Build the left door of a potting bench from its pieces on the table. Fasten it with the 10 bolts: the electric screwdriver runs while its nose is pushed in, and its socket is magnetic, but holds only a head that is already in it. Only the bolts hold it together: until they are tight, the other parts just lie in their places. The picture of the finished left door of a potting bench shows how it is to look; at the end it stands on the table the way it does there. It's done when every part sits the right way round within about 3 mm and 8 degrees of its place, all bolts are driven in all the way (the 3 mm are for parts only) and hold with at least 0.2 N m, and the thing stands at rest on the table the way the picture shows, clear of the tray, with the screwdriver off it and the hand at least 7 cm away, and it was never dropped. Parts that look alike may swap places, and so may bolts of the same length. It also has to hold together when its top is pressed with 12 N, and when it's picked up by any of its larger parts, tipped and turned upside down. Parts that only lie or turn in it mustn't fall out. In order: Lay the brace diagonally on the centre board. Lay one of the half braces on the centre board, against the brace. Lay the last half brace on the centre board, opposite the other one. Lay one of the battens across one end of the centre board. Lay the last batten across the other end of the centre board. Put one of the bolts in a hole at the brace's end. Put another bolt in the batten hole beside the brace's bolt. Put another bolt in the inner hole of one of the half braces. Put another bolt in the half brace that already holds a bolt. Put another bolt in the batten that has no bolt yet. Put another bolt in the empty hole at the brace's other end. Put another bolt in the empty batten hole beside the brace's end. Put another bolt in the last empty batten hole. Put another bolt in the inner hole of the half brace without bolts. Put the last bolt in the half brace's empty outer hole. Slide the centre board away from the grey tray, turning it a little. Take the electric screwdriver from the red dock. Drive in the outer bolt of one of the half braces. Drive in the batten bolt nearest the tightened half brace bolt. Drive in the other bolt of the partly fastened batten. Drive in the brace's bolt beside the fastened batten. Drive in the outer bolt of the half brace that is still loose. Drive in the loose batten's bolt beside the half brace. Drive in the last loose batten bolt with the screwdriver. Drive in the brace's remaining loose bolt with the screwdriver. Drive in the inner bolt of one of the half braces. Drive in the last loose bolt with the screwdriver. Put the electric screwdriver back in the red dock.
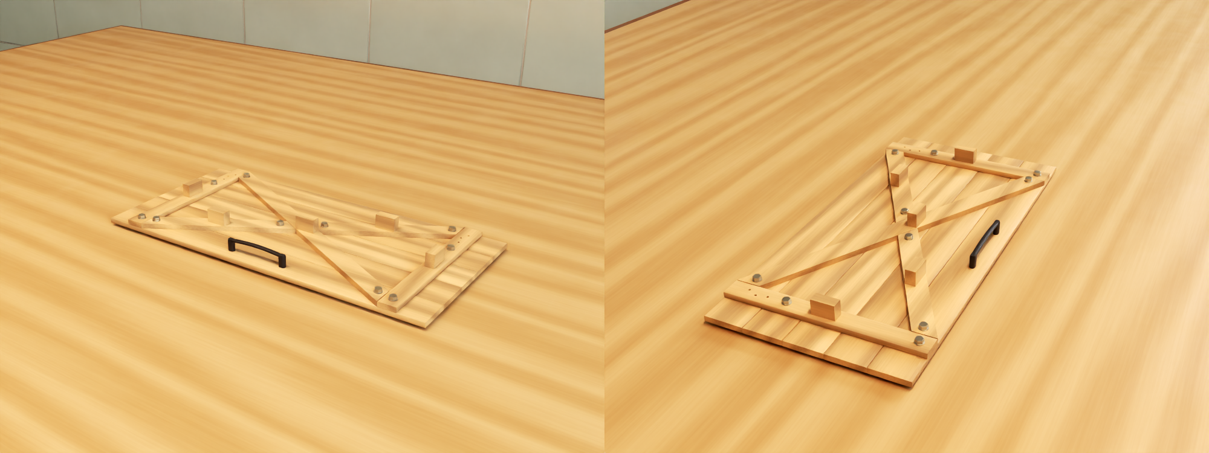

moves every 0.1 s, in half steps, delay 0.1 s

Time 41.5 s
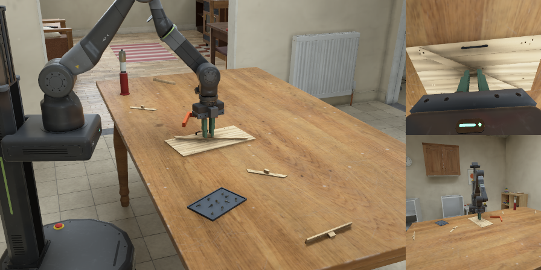C523 R505663622501600499587499549017e451529630

hold
hold
R499500498
hold
R498500501
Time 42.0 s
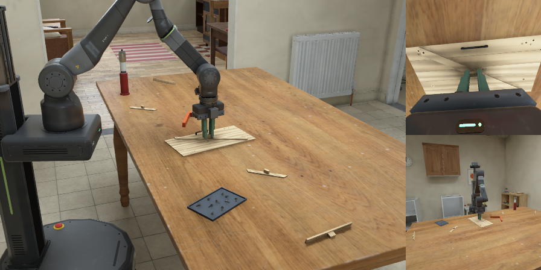C523 R505664622501600499587499549017e451530630

R498500501
hold
hold
R497500499
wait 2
R499500498
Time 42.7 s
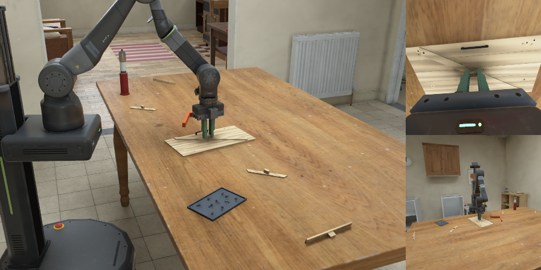C523 R505664622501600499587499550017e451530630

hold
hold
R499502498
hold
R499504498
R499498498
hold
hold
R498500501
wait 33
R497498499500500500514
R497498499500500500511
hold
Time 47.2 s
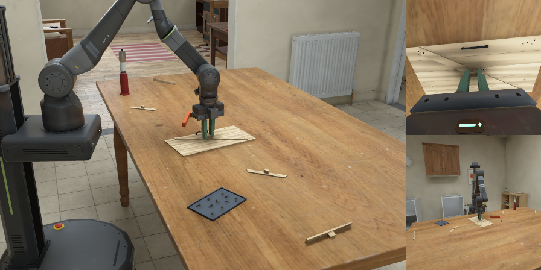C523 R505664622501600499587500549017e451530630

hold
hold
hold
R500496500
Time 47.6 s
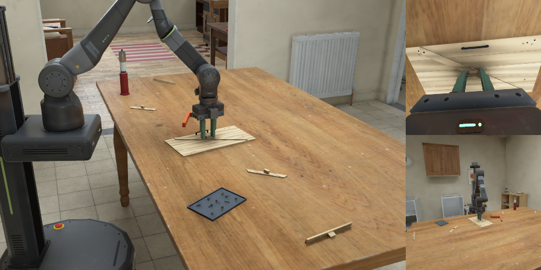C523 R505664622501600499587500549028e451530630

R501486502
R499474503
R498462501
R497458499
